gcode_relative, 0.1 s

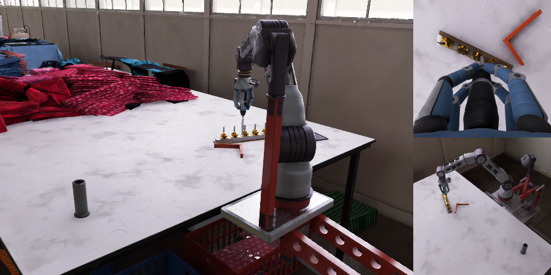R 851 -340 177, -1 -2 -100, -12 99 -2, 5, tips 19 -11 146, 18 10 145, -18 11 145, -18 -12 146. Base. Camera -368 975 635, 71 -63 -33, -66 -75 2

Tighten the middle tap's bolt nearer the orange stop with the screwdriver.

G91 G1 X-0.1 Y0.0 Z-0.9 A0.0 B0.0 C0.0 S0.0
